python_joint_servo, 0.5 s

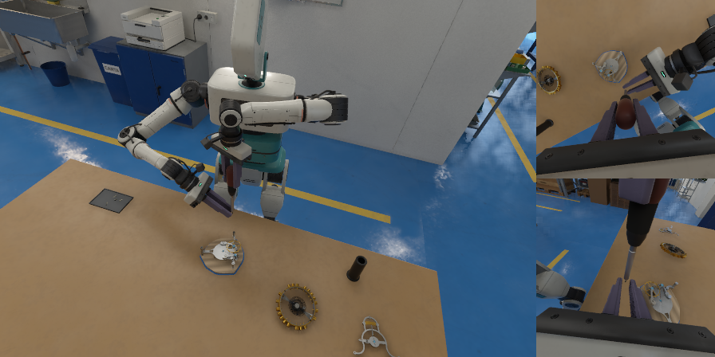R joints 45 48 -58 115 -90 53 -35, 409 -14 120, 7 79 -61, 100 -9 0, 17. L joints 121 12 -100 90 -60 87 44, 410 -1 284, 0 0 -100, -52 -85 0, 35. Torso joints 329. Base. Camera 1089 166 954, -73 -5 -68, -13 99 7
right.servo_j([0.790, 0.831, -1.015, 2.011, -1.573, 0.918, -0.618])
right.gripper.move(0.017)
left.servo_j([2.106, 0.203, -1.743, 1.578, -1.051, 1.524, 0.769])
left.gripper.move(0.035)
torso.move(0.329)
base.move(0.000, 0.000, 0.000)

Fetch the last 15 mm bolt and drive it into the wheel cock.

right.servo_j([0.787, 0.863, -0.998, 2.024, -1.540, 0.925, -0.638])
right.gripper.move(0.012)
left.servo_j([2.107, 0.203, -1.741, 1.577, -1.050, 1.525, 0.770])
left.gripper.move(0.025)
